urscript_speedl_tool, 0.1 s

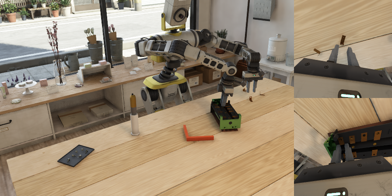R 389 681 1455, -10 99 11, 4 12 -99, 13. L 610 693 1649, 0 100 0, -100 0 -2, 27. Base. Camera 760, -2 40 92, 100 5 0

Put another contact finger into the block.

speedl(in_tool([0.000, 0.002, -0.004, 0.00, 0.00, 0.00]), a=5) # right
rq_move(255) # right
speedl(in_tool([0.000, 0.000, 0.000, 0.00, 0.00, 0.00]), a=5) # left
rq_move(192) # left
set_base([0.000, 0.000, 0.00])
